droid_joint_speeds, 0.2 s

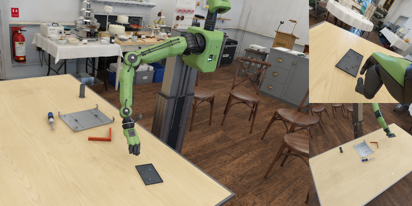R joints -49 64 74 11 78, 233 -562 822, 5 9 -99, 97 -23 3, 3, tips 17 34 106, 18 60 108, 6 43 74, -10 40 66. Torso joints 818. Base. Camera 1189 -1298 1657, -70 59 -40, 59 79 15

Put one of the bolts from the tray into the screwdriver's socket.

[0.02, 0.00, 0.03, -0.02, -0.02, 0.97, 0.000, 0.000, 0.000, 0.000, 0.000, 0.000, 0.000, 0.000, 0.000, 0.000, 0.000, 0.000, 0.000, 0.246, 0.009, 0.36]
